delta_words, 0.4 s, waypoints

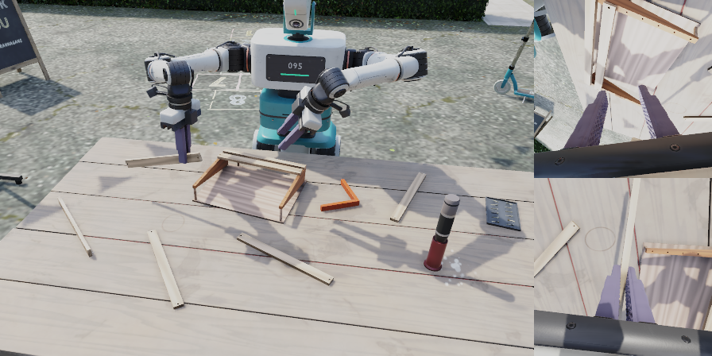R -243 672 1102, -2 100 -3, 44 4 90, 9. L 50 628 1142, -47 81 34, 1 39 -92, 48. Base. Camera 875, 0 56 83, 100 0 0

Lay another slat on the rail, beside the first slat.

R right 42 up 34 near 4 tipnear 1 cw 27 tipright 10 close 8 L left 3 up 3 away 36 tipaway 17 ccw 16 tipleft 14
